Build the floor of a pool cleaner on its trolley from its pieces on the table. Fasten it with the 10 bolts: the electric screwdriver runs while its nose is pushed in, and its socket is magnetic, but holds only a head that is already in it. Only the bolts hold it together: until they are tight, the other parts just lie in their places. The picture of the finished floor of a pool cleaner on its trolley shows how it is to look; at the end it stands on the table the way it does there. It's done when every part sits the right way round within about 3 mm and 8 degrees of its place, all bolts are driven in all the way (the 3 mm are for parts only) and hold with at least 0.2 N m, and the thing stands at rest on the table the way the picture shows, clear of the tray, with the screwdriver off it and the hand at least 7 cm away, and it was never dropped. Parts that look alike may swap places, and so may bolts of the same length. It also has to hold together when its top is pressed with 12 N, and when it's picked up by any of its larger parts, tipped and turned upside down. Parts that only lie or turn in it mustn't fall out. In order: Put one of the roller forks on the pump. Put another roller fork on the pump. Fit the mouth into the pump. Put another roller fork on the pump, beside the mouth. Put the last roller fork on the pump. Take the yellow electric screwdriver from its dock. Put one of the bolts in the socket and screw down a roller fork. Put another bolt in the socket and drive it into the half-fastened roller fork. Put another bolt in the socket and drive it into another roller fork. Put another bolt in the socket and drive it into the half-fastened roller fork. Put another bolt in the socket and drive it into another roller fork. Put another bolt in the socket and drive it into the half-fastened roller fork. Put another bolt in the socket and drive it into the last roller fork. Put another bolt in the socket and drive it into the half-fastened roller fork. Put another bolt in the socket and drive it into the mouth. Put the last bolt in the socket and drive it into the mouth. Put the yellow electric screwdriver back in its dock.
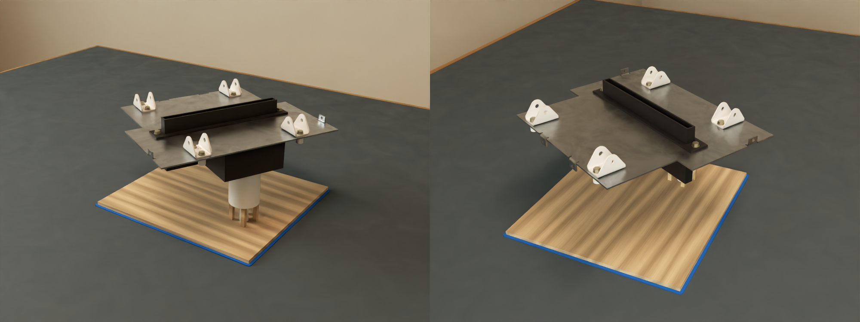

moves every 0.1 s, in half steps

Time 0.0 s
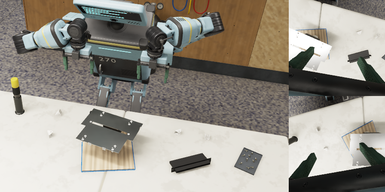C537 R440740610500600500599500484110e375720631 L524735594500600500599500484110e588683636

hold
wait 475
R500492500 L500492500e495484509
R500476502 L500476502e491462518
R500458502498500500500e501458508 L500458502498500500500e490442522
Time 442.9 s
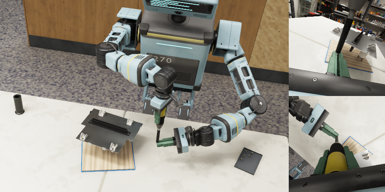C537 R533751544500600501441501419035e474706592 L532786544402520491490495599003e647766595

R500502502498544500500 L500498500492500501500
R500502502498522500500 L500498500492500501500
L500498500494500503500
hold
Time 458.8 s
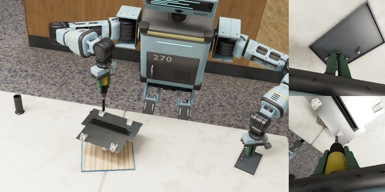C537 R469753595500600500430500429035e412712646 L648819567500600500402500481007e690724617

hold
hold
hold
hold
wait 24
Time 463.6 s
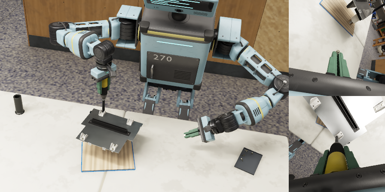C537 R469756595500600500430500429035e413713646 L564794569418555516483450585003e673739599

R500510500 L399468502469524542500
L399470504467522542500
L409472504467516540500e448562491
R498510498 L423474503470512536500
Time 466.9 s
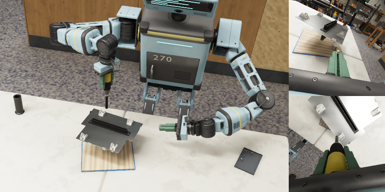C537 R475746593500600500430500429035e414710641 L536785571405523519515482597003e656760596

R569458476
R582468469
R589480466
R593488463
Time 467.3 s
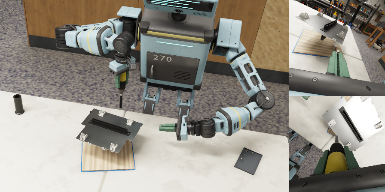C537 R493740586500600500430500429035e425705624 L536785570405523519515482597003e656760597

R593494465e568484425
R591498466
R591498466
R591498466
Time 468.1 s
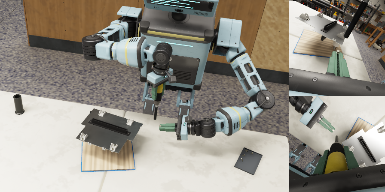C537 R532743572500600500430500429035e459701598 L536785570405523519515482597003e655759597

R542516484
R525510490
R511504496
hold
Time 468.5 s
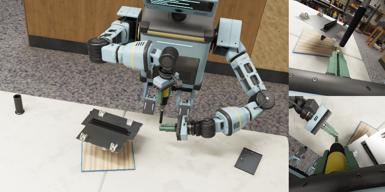C537 R537745570500600500430500429035e465702595 L536785570405523519515482597003e655760597

hold
hold
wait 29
R500504500
R498510500
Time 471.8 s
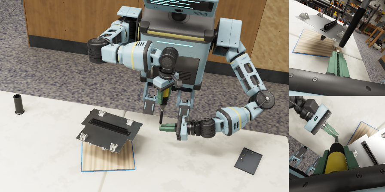C537 R537746570500600500430500429035e465702595 L536785570405523519515482597003e655760597

R498514502
R500512502
R500510502
R500508502
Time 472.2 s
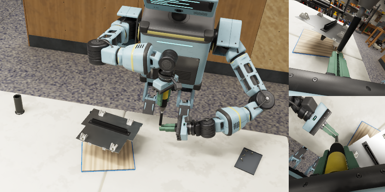C537 R537749570500600500430500429035e464704595 L536785570405523519515482597003e655760597

R498506500
R498504500
R500502500
R498502498
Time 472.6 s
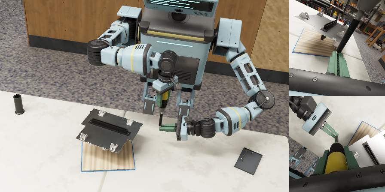C537 R536750570500600500430500429035e464705595 L536786570405523519515482597003e655760597

R497502496
R497502494
R499502496500478502500 L500496500496502503500
R500502498498450502500 L500496500495502505500
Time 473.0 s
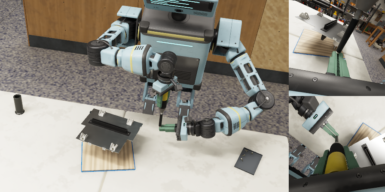C537 R536750569500600501439501421035e464705595 L536786570405523519515484597003e655760597

R500502500496436501500 L500496500493500505500
R498504500498434500500 L500496500493500505500
R498502498498434500500 L500496500493500505500
R498500498498434500500 L500500498493500505500
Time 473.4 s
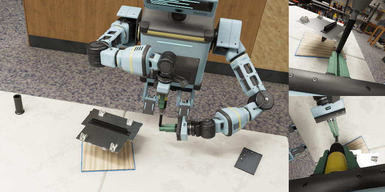C537 R536750569501600501478501402035e464707595 L536786570404521518516489598003e655761598

R500500500498436502500 L500500500493500505500
R500500500498436502500 L500500502493500505500
R500500500500438502500 L500498500493500505500
R500500498500442502500 L500498500495502505500
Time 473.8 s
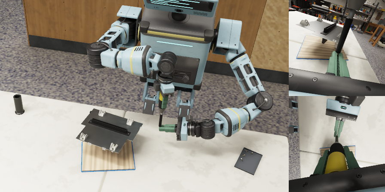C537 R536751569500600501531501405035e464708595 L536786570403519517516495599003e655763600

R500500500498458500500 L500498500495500505500
L500498500493500505500
R500502502
R500502500
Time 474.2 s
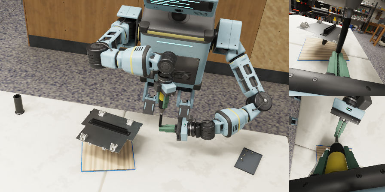C537 R536751570500600500543500410035e464708595 L536786570403517516516499599003e655765601

hold
hold
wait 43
L500498500500500500515
L500498500500500500507
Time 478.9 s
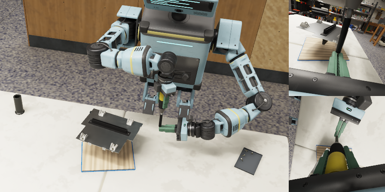C537 R536751569500600501543500410035e464708595 L536786570403517516516499599005e655765600

hold
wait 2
R500498500
R500494500
R496484503
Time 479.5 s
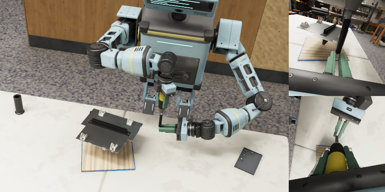C537 R536751569500600500543500410035e464708595 L536785570403517516516499599009e655765600

R489472504
R469464510e473476511 L502502502
R450460515 L508504501502500498500
R430466520e437464534 L522506500508502490500
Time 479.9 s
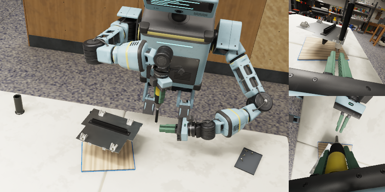C537 R530744571500600500543500410035e458704597 L537786570403518516516498599009e655765600

R419472523 L538508499513502483500
R409482526e421486548 L563516501519502472500
R402492530 L584524503528502463500
R402494530 L596524501531500456500
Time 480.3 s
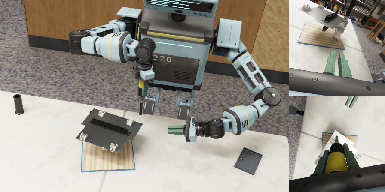C537 R510740577501600500543500410035e441701608 L550789570408533521515481597009e664755599

R404494529 L600526503530500454500
R403498525e433506569 L602530502530498452500e536436500
R405502523 L602530502530494452500
R407506523 L602526502528492450500
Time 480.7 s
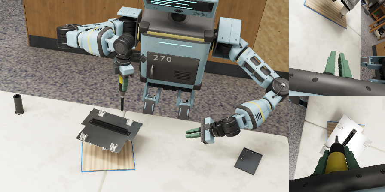C537 R492740582501600500543500410035e425703623 L569794571421555529504458591009e672741599

R411514524 L604526502525490449500
R419518523 L606524500522488449500
R430524520 L605526498519488448500
R452520515 L605526498517486448500e513468504
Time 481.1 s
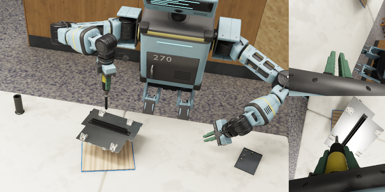C537 R471745588501600500543500410035e416708638 L594801571446576535475445580009e677734601

R471512509 L606524500515484449500
R487504504 L608522499513482447500
L606524502509480446500
L602522500505480448500
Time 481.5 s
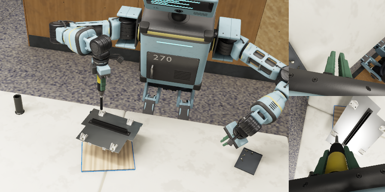C537 R467747589500600500543500410035e414709642 L617806571473589538444454569009e680728603

L598520501503482451500
L599518499501480451500
L603518496499480449500e505488503
L597516495496482454500
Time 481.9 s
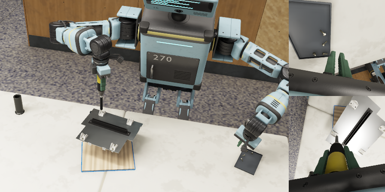C537 R467746589500600500543500410035e414709642 L639810571502593537421478557009e682726605

L581514496495484460500
L557510498497488470500
L534506498497494482500
L514502500499498492500
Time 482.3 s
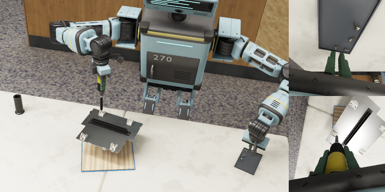C537 R467746589500600500543500410035e414709642 L652812570519592536413498550009e683726606

L504500501
L500500500
hold
hold
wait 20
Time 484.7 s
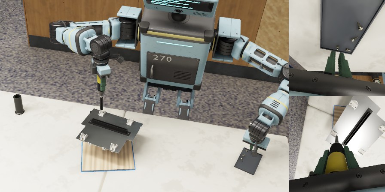C537 R467746589500600500543500410035e414709642 L653812570520591536413499550009e683726606

hold
hold
hold
hold
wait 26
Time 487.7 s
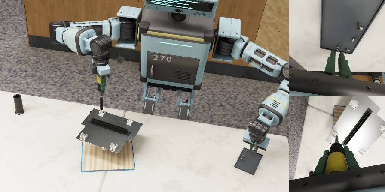C537 R467746589500600500543500410035e414709642 L653812570520591536413499550009e683726606

hold
hold
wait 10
R500502500 L500504502
R500512502 L505514505500502500500
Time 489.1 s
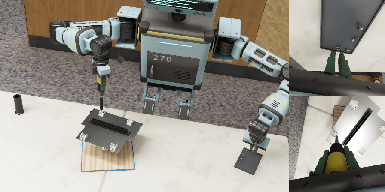C537 R467747589500600500543500410035e414709642 L653812570520591536413499550009e683726606

R500520502 L508522509500504500500
R498522502 L506524509500504500500
R498516502 L503520508
R498510500 L503514506
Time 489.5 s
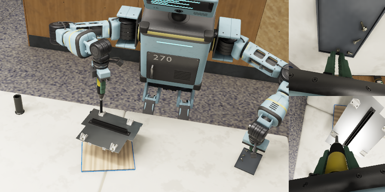C537 R467751590500600500543500410035e413711643 L654817572521591535414499552009e683728606

R500508500 L503510504500500500503
R500506500 L500504502500500500503
R500502500 L500500500500500500503
R500502500e500494500 L500500500498500500496
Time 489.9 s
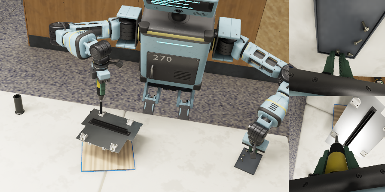C537 R467753589500600500543500410035e413711643 L654818573521591535414499552013e683728606

R500502500
L500500500496500501500
L499500496492500503500
L497502492484500511500
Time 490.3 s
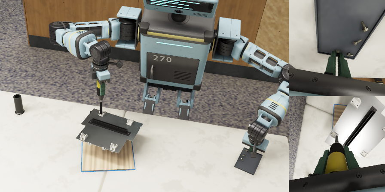C537 R467753589500600500543500410035e413711643 L654818572520592533414500552007e684728607

L494504491475500517500
L495502493471500517500
L495502493471500517500
L499504494473500517500
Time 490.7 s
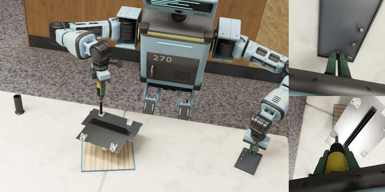C537 R467753589500600500543500410035e413711643 L653819571509598515414500552007e689725616

L500504498476500516500
L500502500486500511500
L500502500492500503500
hold
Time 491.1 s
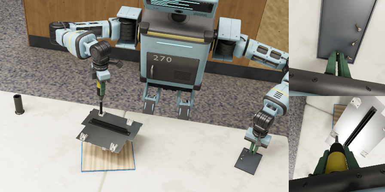C537 R467753589500600500543500410035e413711643 L653819570500600500414500552007e692724622

hold
L500502500500500500493
hold
hold
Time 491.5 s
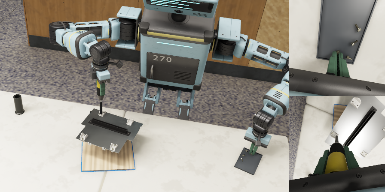C537 R467753589500600500543500410035e413711643 L653819570500600500414500552002e692724623

hold
hold
hold
hold
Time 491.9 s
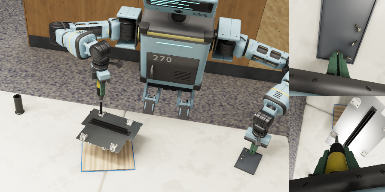C537 R467753589500600500543500410035e413711643 L653819570500600500414500552002e692724623

hold
hold
hold
hold
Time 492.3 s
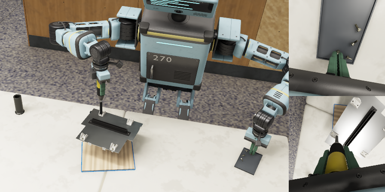C537 R467753589500600500543500410035e413711643 L653819570500600500414500552002e692724623

hold
hold
hold
hold
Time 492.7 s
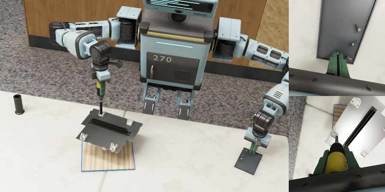C537 R467753589500600500543500410035e413711643 L653819570500600500414500552003e692724623

hold
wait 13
R500500500 L500500500
R500504500 L500496500
R500508500 L498490500500502502500
